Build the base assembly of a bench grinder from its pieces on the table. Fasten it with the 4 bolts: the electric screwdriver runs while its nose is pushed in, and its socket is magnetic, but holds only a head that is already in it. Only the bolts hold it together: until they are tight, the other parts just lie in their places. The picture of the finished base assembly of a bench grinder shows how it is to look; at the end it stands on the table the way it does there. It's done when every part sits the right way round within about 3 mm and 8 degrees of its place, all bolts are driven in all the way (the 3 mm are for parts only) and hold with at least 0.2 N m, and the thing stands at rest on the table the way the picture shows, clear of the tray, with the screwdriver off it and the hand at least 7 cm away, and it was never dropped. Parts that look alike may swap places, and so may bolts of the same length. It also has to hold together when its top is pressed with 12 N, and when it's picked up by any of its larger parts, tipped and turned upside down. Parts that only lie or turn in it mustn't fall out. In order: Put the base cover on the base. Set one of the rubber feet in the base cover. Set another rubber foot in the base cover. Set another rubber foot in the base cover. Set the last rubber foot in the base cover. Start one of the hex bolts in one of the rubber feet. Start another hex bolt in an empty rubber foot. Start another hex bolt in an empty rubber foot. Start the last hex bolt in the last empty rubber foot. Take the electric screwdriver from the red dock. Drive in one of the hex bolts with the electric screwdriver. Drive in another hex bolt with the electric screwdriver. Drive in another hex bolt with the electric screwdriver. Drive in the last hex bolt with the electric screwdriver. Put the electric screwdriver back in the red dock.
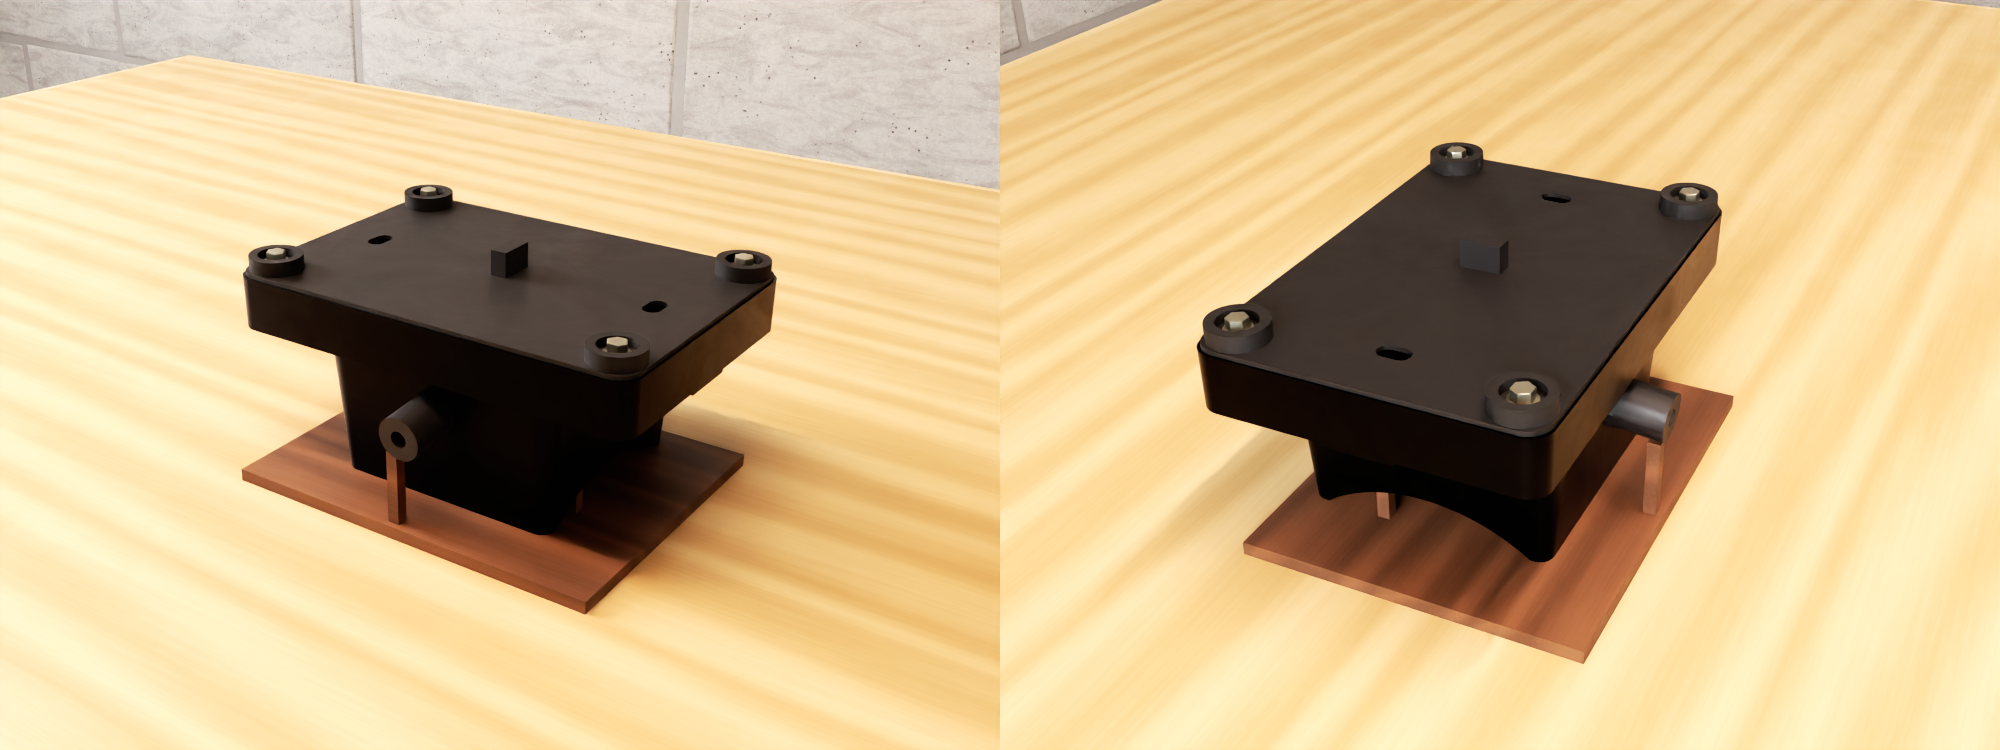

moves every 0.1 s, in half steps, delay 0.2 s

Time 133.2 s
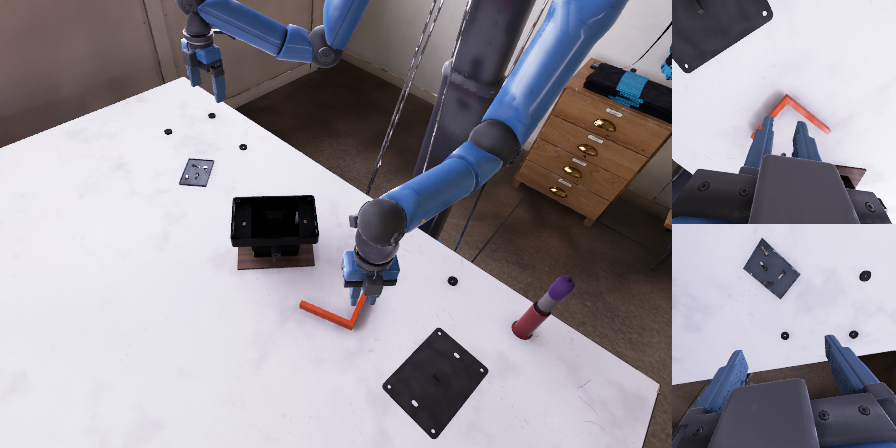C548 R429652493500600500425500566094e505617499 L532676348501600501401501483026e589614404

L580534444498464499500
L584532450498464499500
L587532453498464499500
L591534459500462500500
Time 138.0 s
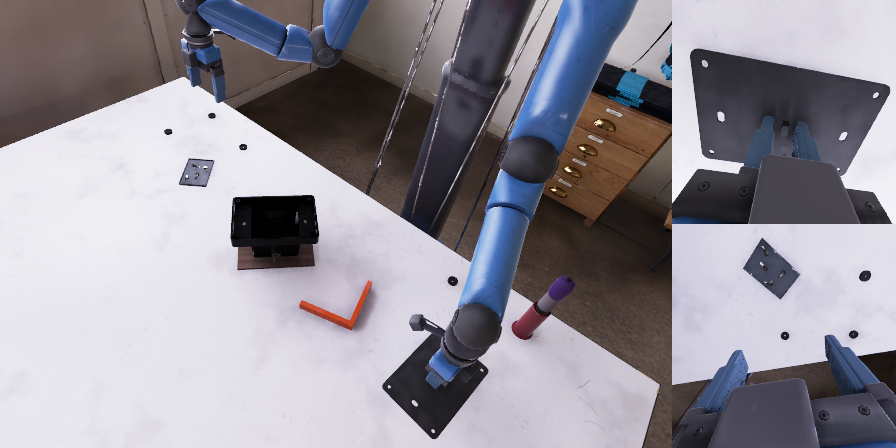C548 R429652493500600500425500566094e505617499 L572707327500600501428501431020e600612392

hold
hold
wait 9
L499492502
L499482502
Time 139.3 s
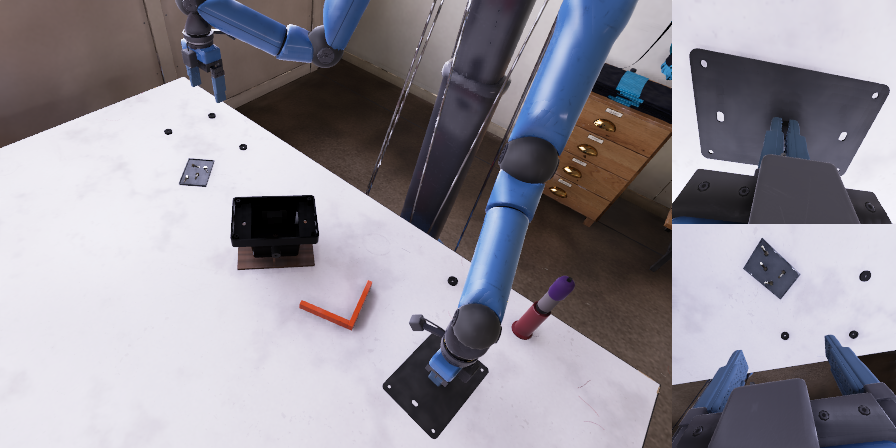C548 R429652492500600500425500566094e505617499 L572707326500600501428501431007e600612392

L494456499
L484428502500502500500
L461422509500506500500
L434432514500510500500
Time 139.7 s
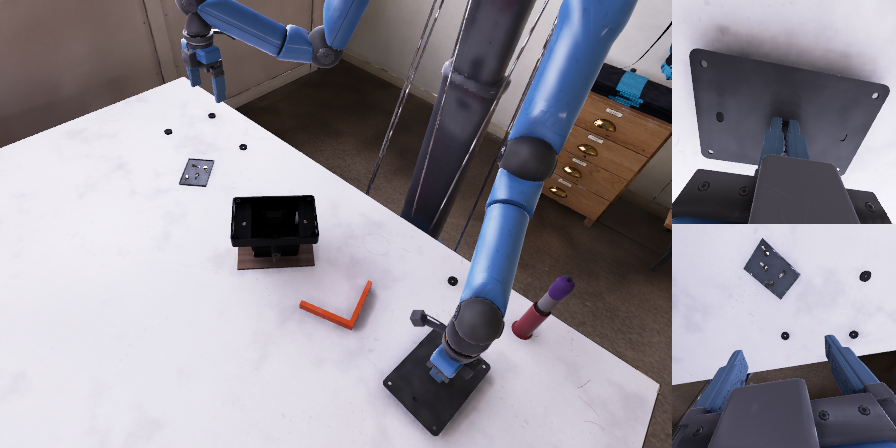C548 R429652492500600500425500566094e505617499 L570698327500600501427501431007e601614396

L418440522500512500500
L412442524500514500500
L414448531500514500500
L412454535499514502500
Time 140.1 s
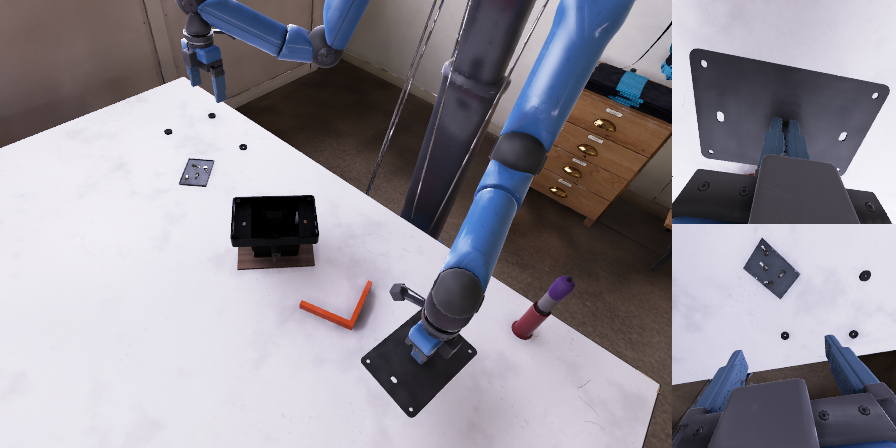C548 R429652492500600500425500566094e505617499 L556686331501600501422501437007e597614398

L411460541499514502500
L413466548500514500500
L413474553500514500500
L416482555502514501500
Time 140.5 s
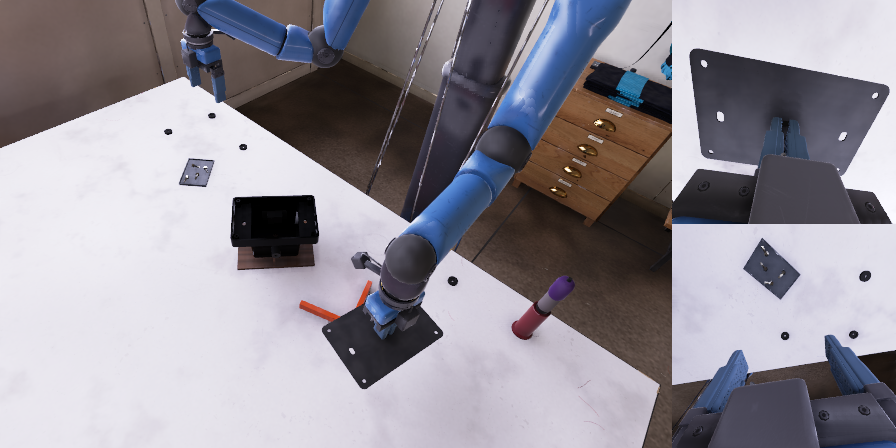C548 R429652492500600500425500566094e505617499 L534676340501600500415501447007e588612400

L418488560502514501500
L420492565500516500500
L423494569499514502500
L427494570501514503500
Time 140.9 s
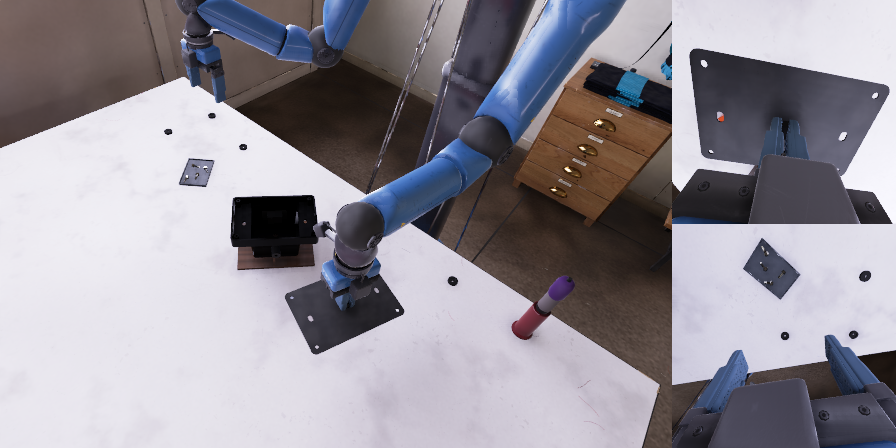C548 R429652492500600500425500566094e505617499 L515674354501600500410501457007e578609402

L431496576502514501500
L433496582500514500500
L437496586500514500500
L443494588499514502500
